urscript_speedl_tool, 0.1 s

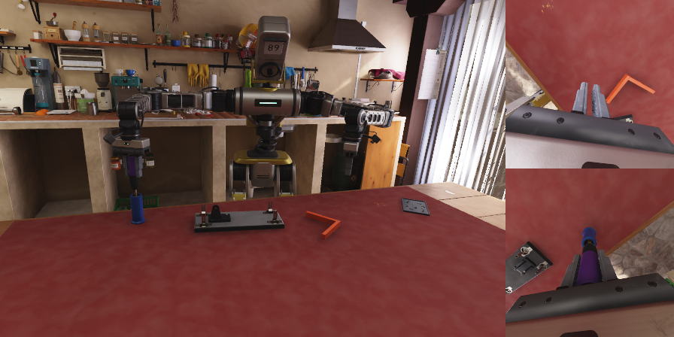R -394 333 1011, 0 100 0, -98 0 22, 30. L 377 345 1142, 0 100 0, -37 0 -93, 10. Base. Camera 1274, 1 29 96, 100 -3 0

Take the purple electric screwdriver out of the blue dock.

speedl(in_tool([-0.002, -0.006, -0.186, 0.00, 0.00, 0.00]), a=5) # right
rq_move(255) # right
speedl(in_tool([0.182, -0.106, 0.040, -0.01, -0.01, -0.09]), a=5) # left
rq_move(232) # left
set_base([0.000, 0.000, 0.00])
